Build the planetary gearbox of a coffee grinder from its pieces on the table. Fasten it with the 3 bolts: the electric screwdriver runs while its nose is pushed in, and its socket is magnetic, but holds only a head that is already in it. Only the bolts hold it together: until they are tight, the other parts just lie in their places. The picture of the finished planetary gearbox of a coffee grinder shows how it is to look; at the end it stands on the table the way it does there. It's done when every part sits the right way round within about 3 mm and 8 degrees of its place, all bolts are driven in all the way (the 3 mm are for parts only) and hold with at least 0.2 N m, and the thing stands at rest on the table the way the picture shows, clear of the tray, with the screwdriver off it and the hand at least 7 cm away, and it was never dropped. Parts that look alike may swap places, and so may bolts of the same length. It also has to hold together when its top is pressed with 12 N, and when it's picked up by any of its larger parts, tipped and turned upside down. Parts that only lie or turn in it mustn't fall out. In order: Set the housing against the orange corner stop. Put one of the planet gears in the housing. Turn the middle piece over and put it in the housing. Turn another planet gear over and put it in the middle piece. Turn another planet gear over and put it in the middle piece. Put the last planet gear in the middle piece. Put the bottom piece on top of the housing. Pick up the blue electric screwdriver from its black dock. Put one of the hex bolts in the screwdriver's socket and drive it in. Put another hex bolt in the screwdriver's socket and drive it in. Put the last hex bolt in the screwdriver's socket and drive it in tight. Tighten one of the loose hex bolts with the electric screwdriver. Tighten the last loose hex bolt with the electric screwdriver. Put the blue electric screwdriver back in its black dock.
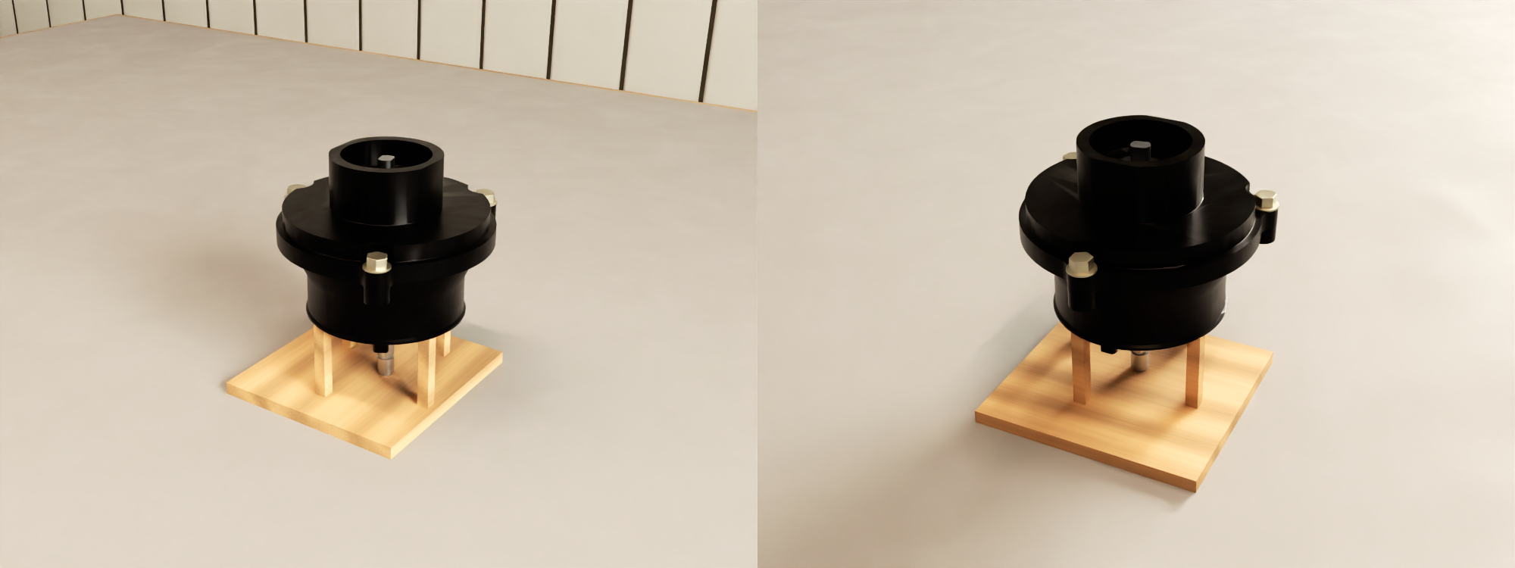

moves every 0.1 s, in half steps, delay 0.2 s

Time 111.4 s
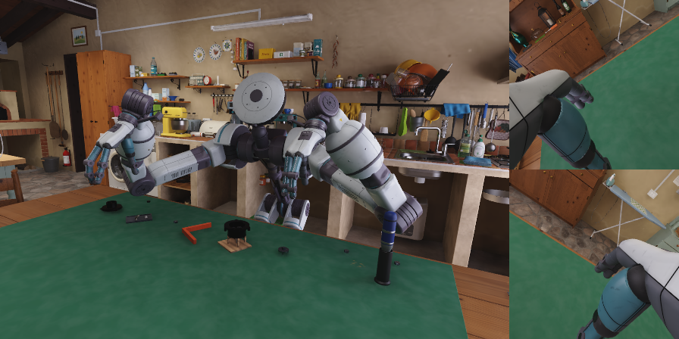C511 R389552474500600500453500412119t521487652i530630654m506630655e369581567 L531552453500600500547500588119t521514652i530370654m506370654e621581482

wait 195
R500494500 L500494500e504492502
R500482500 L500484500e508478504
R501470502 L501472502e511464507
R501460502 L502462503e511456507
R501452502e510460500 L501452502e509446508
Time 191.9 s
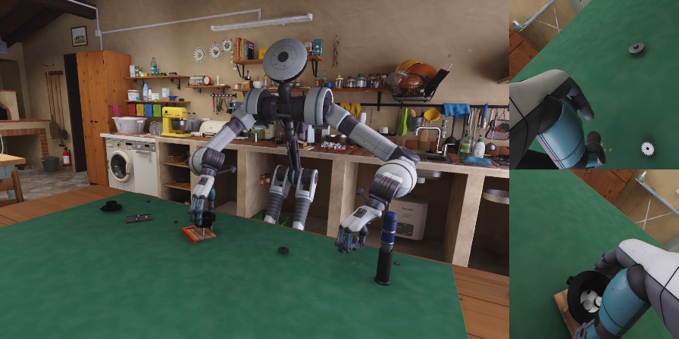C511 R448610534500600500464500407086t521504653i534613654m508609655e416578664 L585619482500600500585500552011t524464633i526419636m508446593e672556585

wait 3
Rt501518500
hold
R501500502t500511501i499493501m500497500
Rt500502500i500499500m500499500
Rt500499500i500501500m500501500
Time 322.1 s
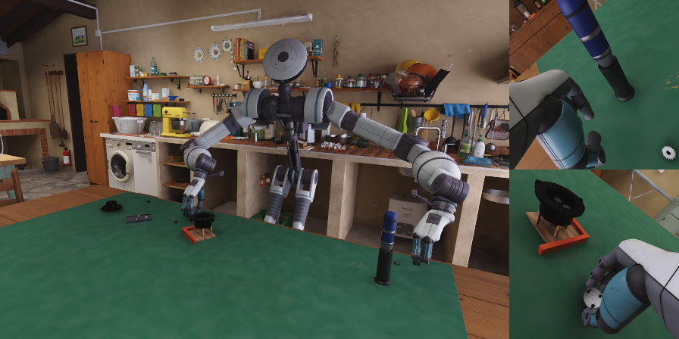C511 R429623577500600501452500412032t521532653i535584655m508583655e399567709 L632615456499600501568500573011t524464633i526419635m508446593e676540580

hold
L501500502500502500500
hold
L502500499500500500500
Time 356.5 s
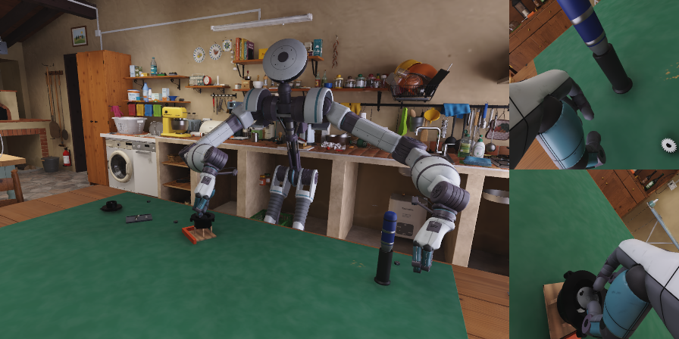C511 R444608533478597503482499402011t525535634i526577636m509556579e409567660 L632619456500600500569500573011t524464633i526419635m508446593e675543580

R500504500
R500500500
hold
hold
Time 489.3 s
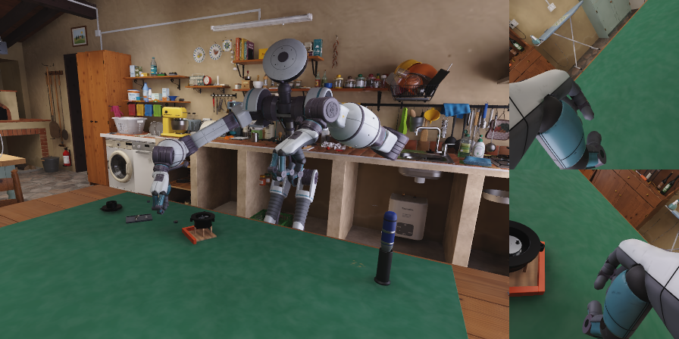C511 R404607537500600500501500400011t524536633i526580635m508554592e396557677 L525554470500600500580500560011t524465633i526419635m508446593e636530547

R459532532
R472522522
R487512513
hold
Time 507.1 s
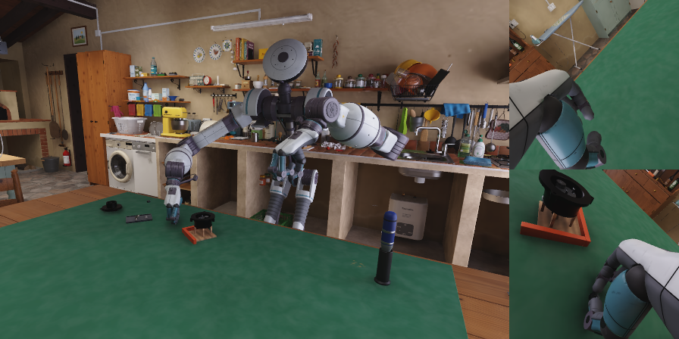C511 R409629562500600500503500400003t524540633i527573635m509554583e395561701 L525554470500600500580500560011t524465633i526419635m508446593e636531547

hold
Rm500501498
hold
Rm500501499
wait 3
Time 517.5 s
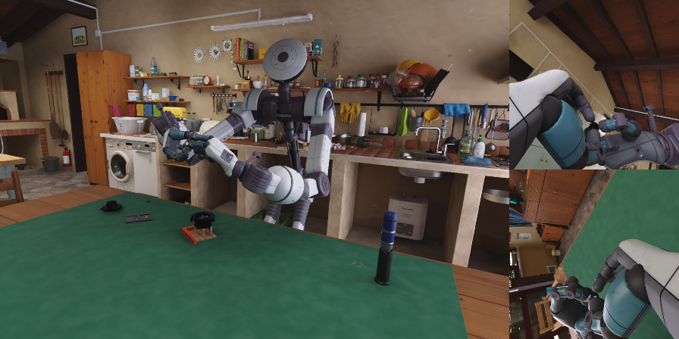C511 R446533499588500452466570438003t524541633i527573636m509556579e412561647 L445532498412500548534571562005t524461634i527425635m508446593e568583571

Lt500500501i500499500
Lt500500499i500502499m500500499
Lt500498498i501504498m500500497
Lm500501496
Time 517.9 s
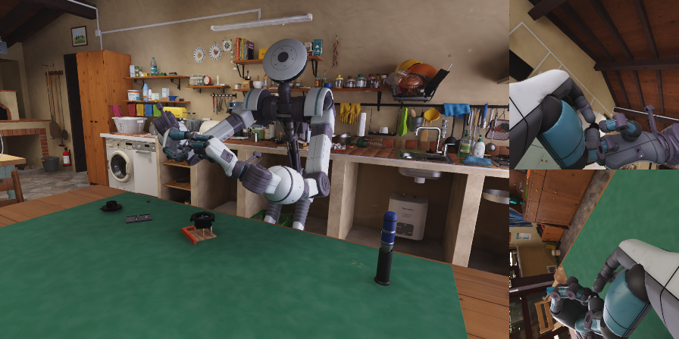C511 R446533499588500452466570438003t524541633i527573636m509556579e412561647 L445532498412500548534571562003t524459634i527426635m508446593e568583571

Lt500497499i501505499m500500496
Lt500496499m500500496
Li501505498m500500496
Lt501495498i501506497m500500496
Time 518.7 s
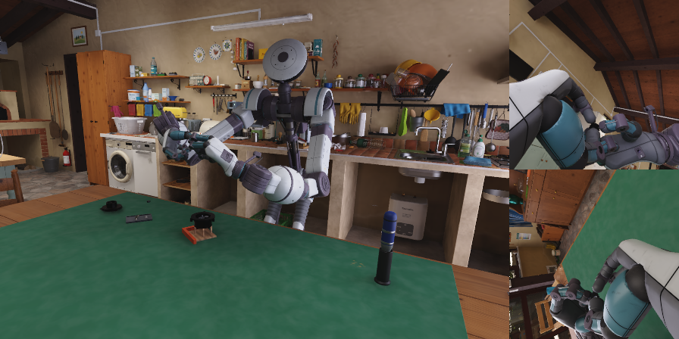C511 R446533499588500452466570438003t524541633i527573636m509556579e412561648 L445532498412500548534570562002t524460633i527428636m509446584e568583571

Lm500499498
Lm500499498
Lm500498498
hold
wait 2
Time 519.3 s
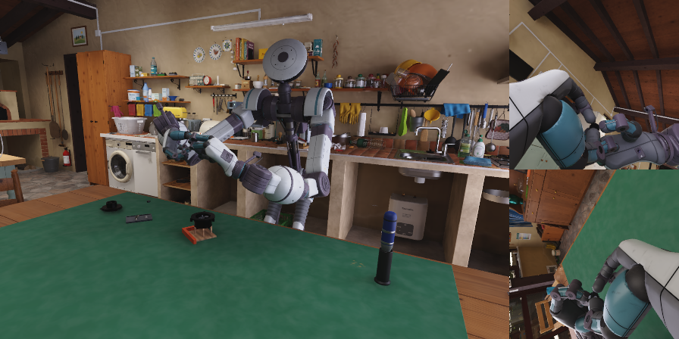C511 R446533499588500452466570438003t524541633i527573636m509556579e412561648 L445532498412500548534570562003t525460633i527428636m509444578e568583571

hold
Rt501503499i500497499
Rt500501500i500499500
Rt500499500i500501500
hold
Rt500498500i500502500
Rt500498500i500502500 Lt500494498
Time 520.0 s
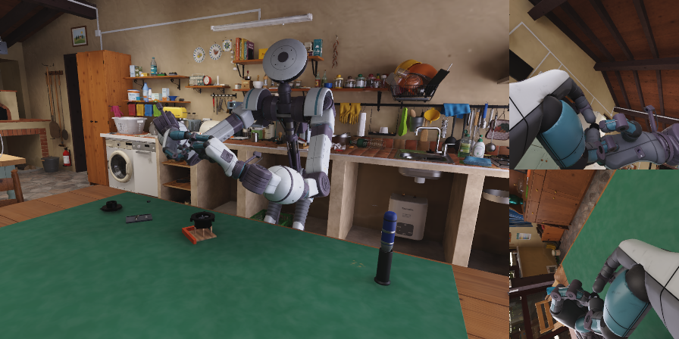C511 R446533499588500452466570438004t524541633i527573636m509556579e412561648 L445532498412500548534571562003t525460633i527428636m509444578e568583571

Rt500494500i499505500m500500501
Rt500495500i499506500m500499506
Rt500497500m500500507
Rm500500507
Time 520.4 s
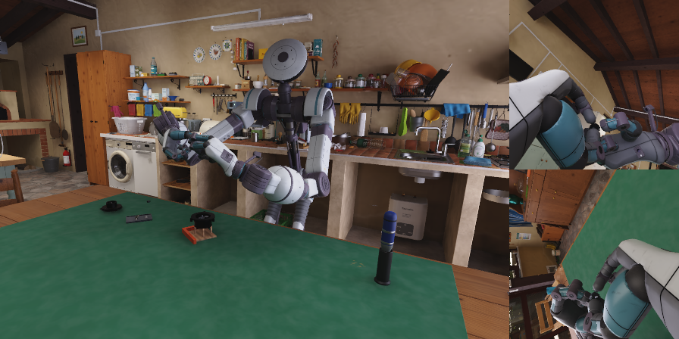C511 R446533499588500452466570438009t524537633i527577636m509556579e412561647 L445533498412500548534571562003t524460634i527428636m509444578e568583571

Rt500501500m500500507
Rm500499506
R497500502m500499505 Lt501494497
R489500506
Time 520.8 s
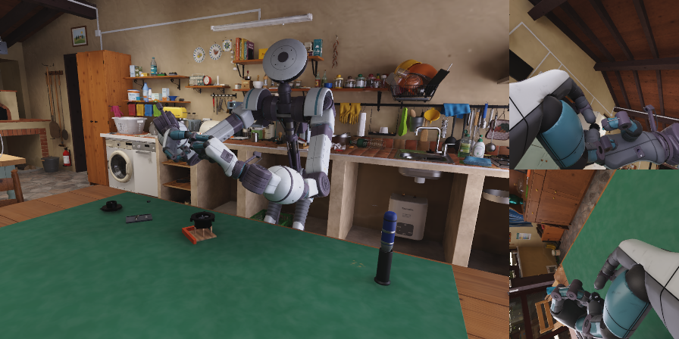C511 R446533499588500452466570438012t524535633i526581636m509555589e412561647 L445532498412500548534571562003t524460634i527428636m509444578e568583571

R477500513
R463500518m499500501
R453500524
R442500530m500500501
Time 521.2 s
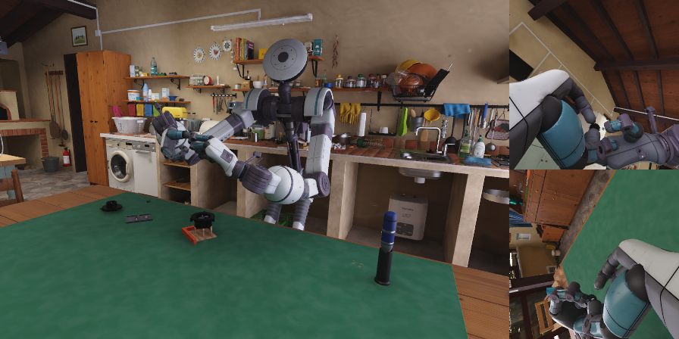C511 R443533500588501452466570438011t524536633i526581636m509554592e411561649 L445532498412500548534571562003t524460634i527428636m509444578e568583571

R451498525
R477500513
hold
hold
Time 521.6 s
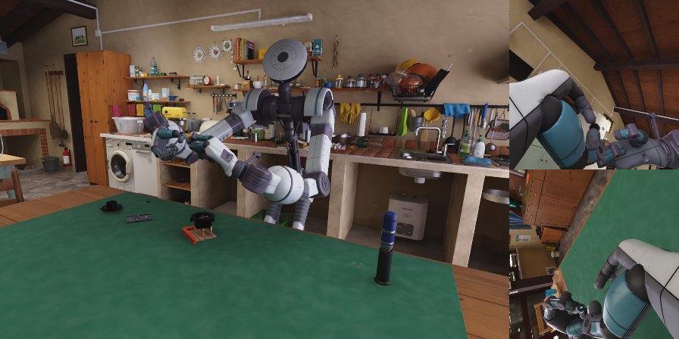C511 R432533506588500452466570438011t524536633i526581636m509554593e407561654 L445532498412500548534571562003t524460634i527428636m509444578e568583571

R502498499
hold
hold
hold
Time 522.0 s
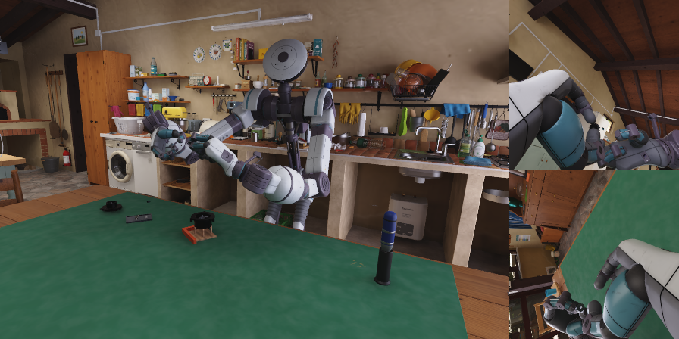C511 R433533506588501452466570438011t524536633i526581636m509554593e407561654 L445532498412500548534571562003t524460634i527428636m509444578e568583571

hold
hold
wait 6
R495500504 L501502502
R486502511499498506500 L508510504499498496500
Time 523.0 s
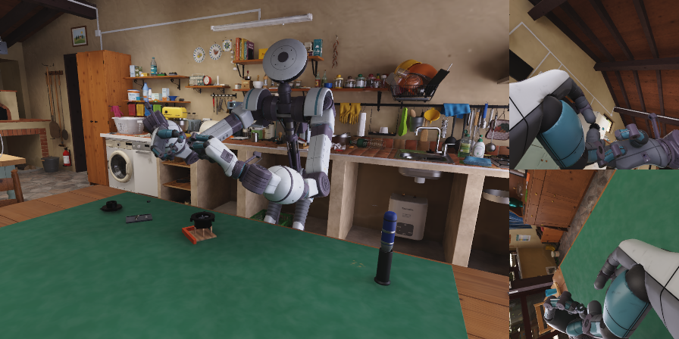C511 R432533506588500452466570438011t524536633i526581636m509554593e407561654 L445532498412500548534571562003t524460634i527428636m509444578e568583571

R469506522497496512500 L516524508499496488500e549506495
R450508536498494520500 L526538510498492478500
R440512547497494525500 L534550511498490471500
R438510551495492529500e466476544 L539558515497488467500
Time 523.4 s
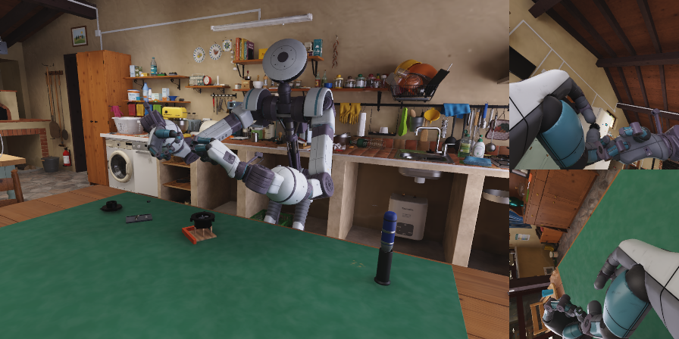C511 R428534509589505454463568436011t524536633i526581636m509554593e406560656 L447536499411506546537569563003t524460634i527428636m509444578e572584571

R444514549495490532500 L541562517495486464500
R452514542496488534500 L541562517495486464500
R463518537497488535500 L541566517496486462500
R469516532497488535500 L541566514497486464500
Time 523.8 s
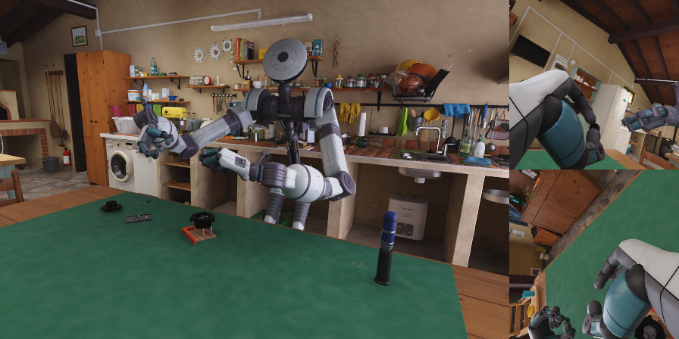C511 R415537520588524459453556432011t524536633i526581636m509554593e399556665 L455550502412529537547560565003t524460633i527428636m509444578e595583568

R473516531498488537500 L541564514496488462500
R476518531498488537500 L539568518496488462500
R478516530498488537500 L539564518496486462500
R478518527500488536500 L539568518496486462500
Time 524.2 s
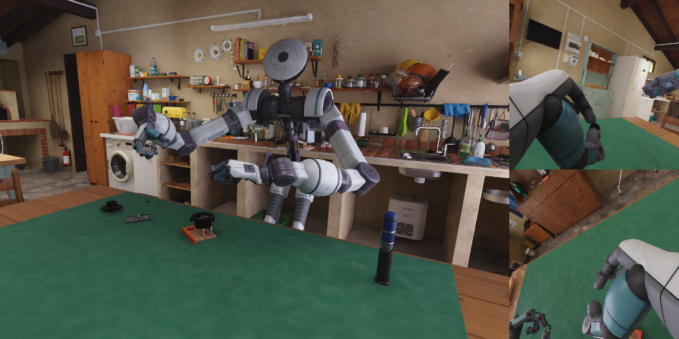C511 R409542527582546466446541426011t524536633i526581636m509554593e395552671 L464565504419553527555548569003t524460633i527428636m509444578e618572562

R480516526501486534500 L537564515497488464500
R483516523501486534500 L534564514496488465500
R483512521500488533500 L533562513496488465500
R486510521501486534500 L534564514496486462500
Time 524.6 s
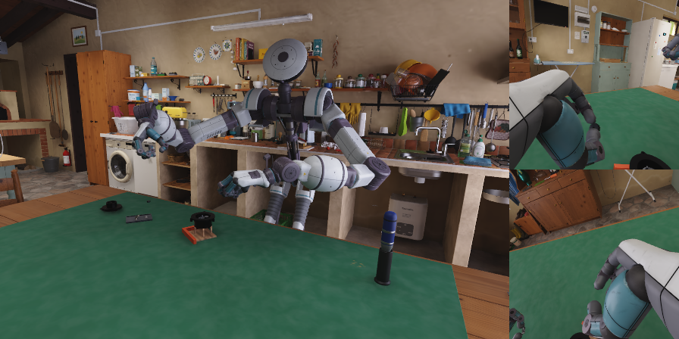C511 R404547534570566473445527421011t524536633i526581636m509554593e392548676 L473580508434572518558535573003t524460633i527428636m509444578e628566561

R489512521504486535500 L535566513496486462500
R487512523504486535500 L537566515496486462500
R489512521504486535500 L537568515496486462500
R489510521506486534500 L533568517496486462500
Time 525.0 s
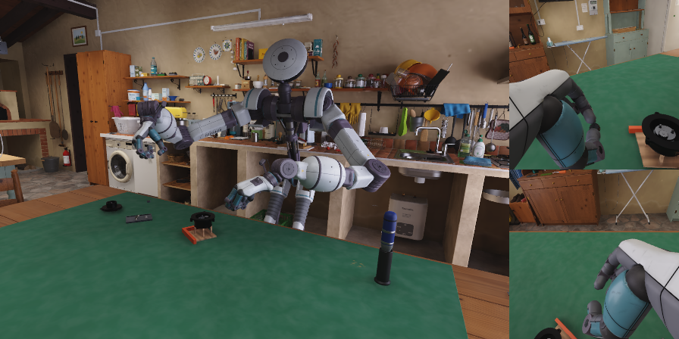C511 R400550539554582480447514416011t524536633i526581636m509554593e389544679 L481595510453588510558522578003t524460633i527428636m509444578e630569564

R489506521506486534500 L532570515496488462500e484506495
R490506520506486534500e487476510 L532568515496488462500
R492506519507484532500 L531568514496488462500
R490502520507486532500 L528566514497488467500
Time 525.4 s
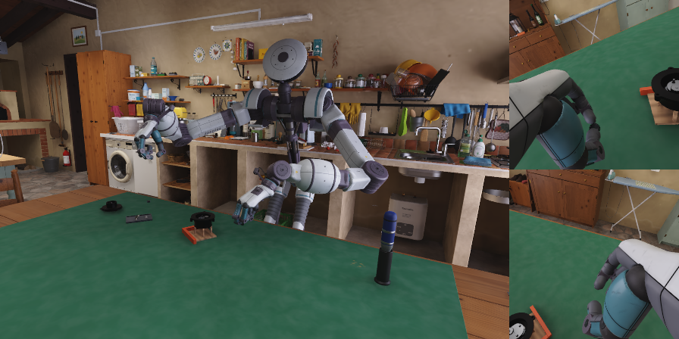C511 R397552544533594488454505411011t524536633i526581636m509554593e387541681 L490610513477597504554510583003t524460633i527428636m509444578e628571565

R492506522509486531500 L520560512498492474500
R490506523509488528500 L512550509499494483500
R483512531507490525500 L505536504500498490500
R470526543506494518500 L502524503t501494497
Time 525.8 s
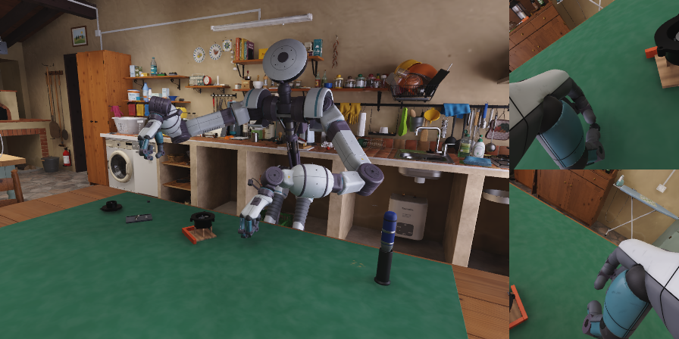C511 R394554548511599496463501407011t524536633i526581636m509554593e385537683 L496623515497600501549501587003t524460633i527428636m509444578e624574565

R459538557503498510500 L501510502
R446546567501502504500 L498504501
R440554572500504500500
R438556573502504499500e494484591 L500500500
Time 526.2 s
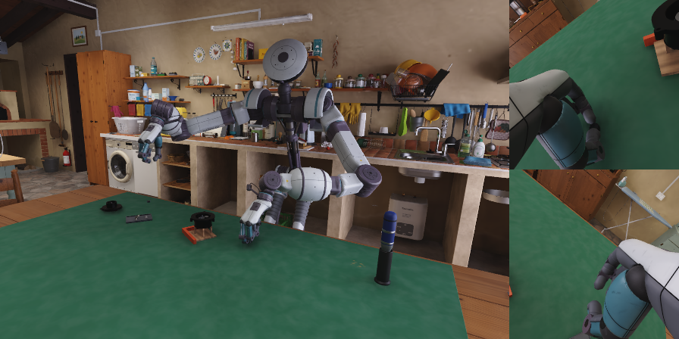C511 R388558557500600500466500406011t524536633i526581636m509554593e384535691 L497628515500600501548500588003t525460633i527428636m509444578e622575566

R441554574500506500500
R442552575500506500500
R445556576502504499500
R444550571500504500500
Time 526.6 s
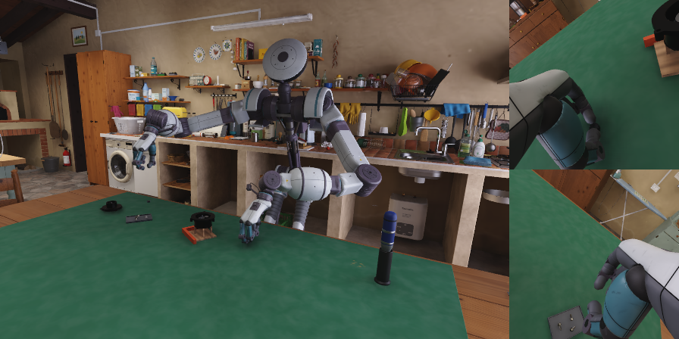C511 R374571574499600500463500407011t524536633i526581636m509554593e383532710 L496628515500600501548500588003t525460633i527428636m509444578e622575566

R444550569500504500500
R444552571500506500500
R442554573
R442552573500504500500
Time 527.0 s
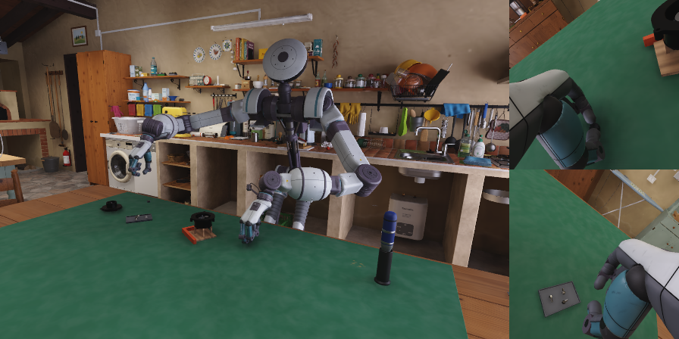C511 R362582590499600501460500408011t524536633i526581636m509554593e384528726 L496628515500600501548500588003t525460633i527428636m509444578e622575566

R442552573500506500500
R441552574500506500500
R441554574500504500500
R441554574500504500500
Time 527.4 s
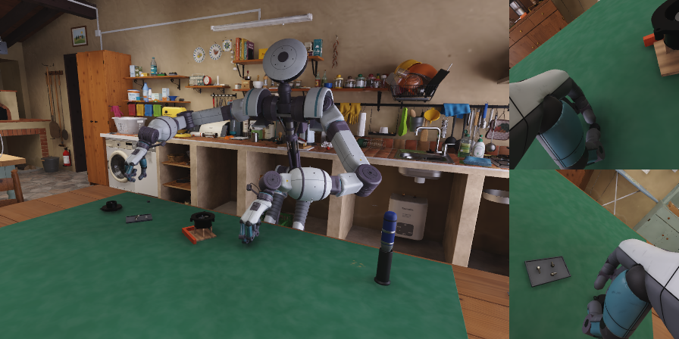C511 R350593606499600501457500410011t524536633i526581636m509554593e385521738 L497628515500600501548500588003t525460633i527428636m509444578e622575566

R444556571500504500500
R447554566500504500500
R454556558500504500500
R462560549500504500500
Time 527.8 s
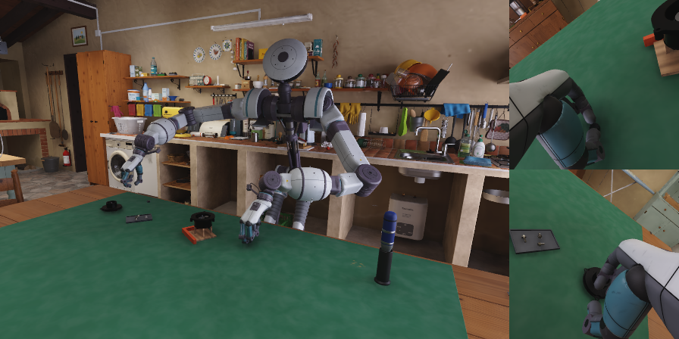C511 R338605621500600501454500411011t524536633i526581636m509554593e387515745 L497628515500600501548500588003t525460633i527428636m509444578e622575566

R471556538
R482542522
R492526509
L500500500
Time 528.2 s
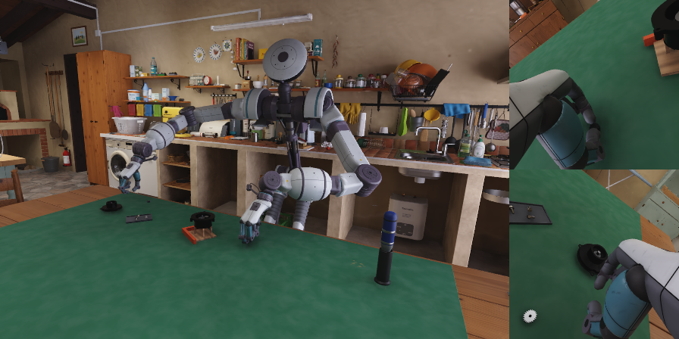C511 R331616630500600500452500412011t524536633i526581636m509554593e387516747 L497628515500600501548500588003t525460633i527428636m509444578e622575566

hold
hold
R500500500
hold
